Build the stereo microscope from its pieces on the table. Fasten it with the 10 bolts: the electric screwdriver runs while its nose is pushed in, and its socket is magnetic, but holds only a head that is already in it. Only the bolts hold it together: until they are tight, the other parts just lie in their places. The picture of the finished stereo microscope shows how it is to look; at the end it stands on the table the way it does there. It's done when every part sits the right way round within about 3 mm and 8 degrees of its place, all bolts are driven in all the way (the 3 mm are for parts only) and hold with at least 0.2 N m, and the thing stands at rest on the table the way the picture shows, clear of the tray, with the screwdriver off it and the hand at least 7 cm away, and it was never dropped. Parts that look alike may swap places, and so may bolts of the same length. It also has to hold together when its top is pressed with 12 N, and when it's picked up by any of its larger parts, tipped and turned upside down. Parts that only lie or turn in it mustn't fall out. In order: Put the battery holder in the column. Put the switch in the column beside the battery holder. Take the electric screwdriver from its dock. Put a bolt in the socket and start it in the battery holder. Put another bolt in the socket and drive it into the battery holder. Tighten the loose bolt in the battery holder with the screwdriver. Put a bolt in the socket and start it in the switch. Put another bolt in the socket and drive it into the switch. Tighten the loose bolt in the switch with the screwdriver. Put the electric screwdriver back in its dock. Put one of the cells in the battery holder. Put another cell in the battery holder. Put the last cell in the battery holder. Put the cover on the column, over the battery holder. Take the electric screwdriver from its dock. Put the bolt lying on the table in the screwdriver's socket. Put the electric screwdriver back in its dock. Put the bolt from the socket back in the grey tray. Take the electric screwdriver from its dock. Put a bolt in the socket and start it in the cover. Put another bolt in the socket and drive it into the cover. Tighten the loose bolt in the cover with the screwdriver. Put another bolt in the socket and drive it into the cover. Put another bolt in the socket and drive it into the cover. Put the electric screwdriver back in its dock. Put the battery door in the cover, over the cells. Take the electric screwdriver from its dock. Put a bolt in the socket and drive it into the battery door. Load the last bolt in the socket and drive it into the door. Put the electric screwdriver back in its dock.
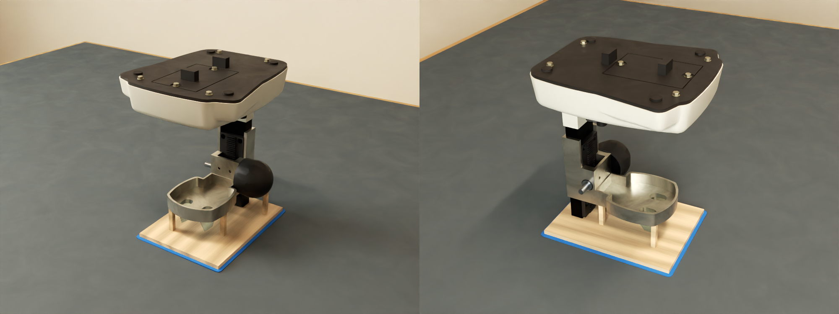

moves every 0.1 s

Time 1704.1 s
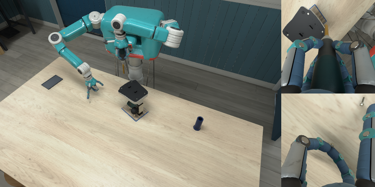C547 R410755496522597494428520566000t500496611i580500620m500506611r425500622e350677546 L470667484501600500420501561022t500517622i520500623m500482623r484500623e540628470

R497491503509547488500 Lt501478487i466501476m506532478r528501481
R497492503511546488500 Lt501478486i466501476m506532477r528501480
R497492502513546487500 Lt501478486i466501476m506532477r528501480
R497492502514545487500e494500515 Lt501478487i466501477m506532478r528501481
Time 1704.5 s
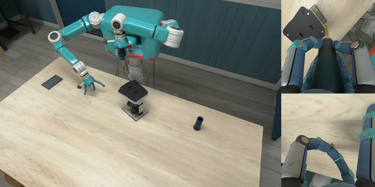C547 R409752496534594490491514599000t500496611i580500620m500506611r425500622e346679554 L470667484501600499420501561022t500517622i520500623m500482623r484500623e540628470

R497492503516545486500 Lt501478487i466501477m506532478r528501481
R497492503517544486500 Lt501478487i466501476m506532478r528501481
R497492503518543486500 Lt501478487i466501476m506532478r528501481
R497491503519542485500 Lt501478487i466501476m506532478r528501481
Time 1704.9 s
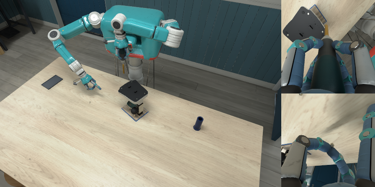C547 R408749497545588487555485582000t500496611i580500620m500506611r425500622e344679560 L470667484501600499420501561022t500517622i520500623m500482623r484500623e540627470

R497491503520542484500 Lt501478486i466501476m506532477r528501480
R497491503522541484500 Lt501478486i466501476m506532477r528501480
R497491503524540484500e496495509 Lt501478487i466501477m506532478r528501481
R497491503525539483500 Lt501478487i466501477m506532478r528501481
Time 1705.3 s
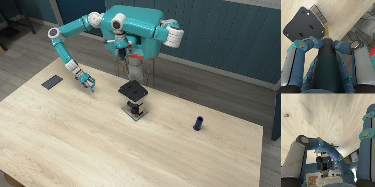C547 R407746498556581483582449526000t500496611i580500620m500506611r425500622e342678566 L470667484501600499420501561022t500517622i520500623m500482623r484500623e540627470

R497492503526538483500 Lt501478487i466501476m506532478r528501481
R497492503527537483500 Lt501478487i466501476m506532478r528501481
R497492503528536483500 Lt501478486i466501476m506532477r528501480
R497491503529535482500 Lt501478486i466501476m506532477r528501480
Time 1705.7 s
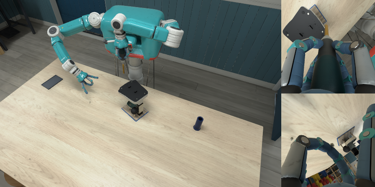C547 R406743499564574481567434466000t500496611i580500620m500506611r425500622e341677570 L470667484501600499420501561022t500517622i520500623m500482623r484500623e540627470

R498492503530534481500 Lt501478487i466501477m506532478r528501481
R498492502531533481500 Lt501478487i466501477m506532478r528501481
R498492502532531481500m500485487 Lt501478487i466501476m506532478r528501481
R498492503531529482500 Lt501478487i466501476m506532478r528501481
